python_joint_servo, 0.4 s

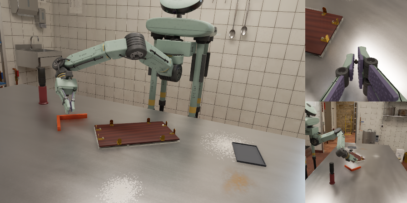R joints 10 116 119 84 101 105 -138, 769 -269 85, 56 61 -56, 77 -63 9, 6. Torso joints 543. Base. Camera 1493 331 403, -91 -30 -29, -34 94 8
arm.servo_j([0.175, 2.023, 2.071, 1.465, 1.767, 1.837, -2.405])
arm.gripper.move(0.006)
torso.move(0.543)
base.move(0.000, 0.000, 0.000)

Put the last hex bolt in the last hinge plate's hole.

arm.servo_j([-0.122, 2.041, 1.830, 1.639, 1.627, 1.743, -2.451])
arm.gripper.move(0.000)
torso.move(0.542)
